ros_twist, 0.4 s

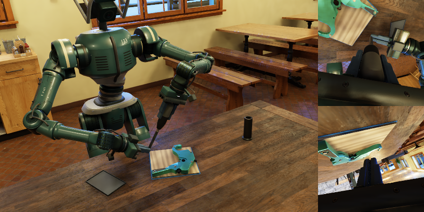R 420 -16 90, -8 83 -55, -98 4 20, 3. L 452 65 238, -19 -42 -89, 4 -91 42, 36. Base. Camera 1383 -444 740, -81 43 -39, 49 87 -7

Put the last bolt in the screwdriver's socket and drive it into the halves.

right_twist: {linear: {x: 0.000, y: 0.000, z: 0.000}, angular: {x: 0.01, y: -0.01, z: 0.00}}
right_gripper: {position: 0.018}
left_twist: {linear: {x: 0.000, y: 0.000, z: 0.000}, angular: {x: 0.00, y: 0.00, z: 0.00}}
left_gripper: {position: 0.000}
cmd_vel: {linear: {x: 0.000, y: 0.000}, angular: {z: 0.000}}
